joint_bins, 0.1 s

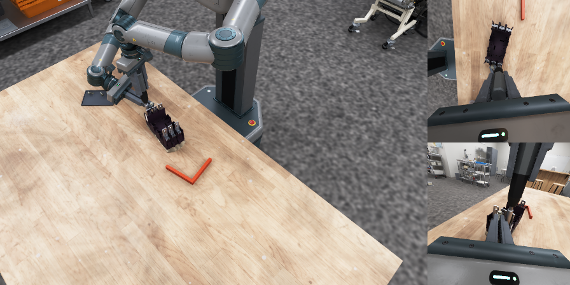R joints 44 10 -53 64 -68 73 -86, 566 134 103, -36 89 -29, 93 37 0, 5. L joints 90 33 -93 105 88 -87 -4, 589 144 223, 0 1 -100, 97 26 0, 29. Torso joints 752. Base. Camera 1005 968 1083, -41 -42 -81, -72 70 0

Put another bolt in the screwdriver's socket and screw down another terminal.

128 128 128 128 128 128 128 0 128 128 128 128 128 128 128 0 128 128 128 128
